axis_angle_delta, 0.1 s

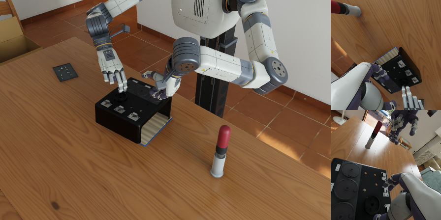R 547 -20 965, -1 2 -100, 34 94 1, 67, tips 15 6 125, 24 88 125, 6 88 125, -10 40 66, -21 39 60. L 558 168 1063, 5 -93 -35, 26 -33 91, 51, tips 15 -14 124, 24 -80 125, 6 -80 125, -10 -40 66, -21 -39 59. Base. Camera 1076 710 1611, -55 -50 -66, -67 74 0

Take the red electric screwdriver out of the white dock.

right position: 0.0 0.0 0.0; gripper: 6.7; thumb: 0.0 0.0 0.0; index: 0.0 0.0 0.0; middle: 0.0 0.0 0.0; ring: 0.0 0.0 -0.1; little: 0.0 0.0 0.0
left gripper: 5.2; thumb: 0.0 0.0 0.0; index: 0.0 0.0 0.0; middle: 0.0 0.0 0.0; ring: 0.0 0.0 0.0; little: 0.0 0.0 0.0
base: 0.0 -0.5 0.0
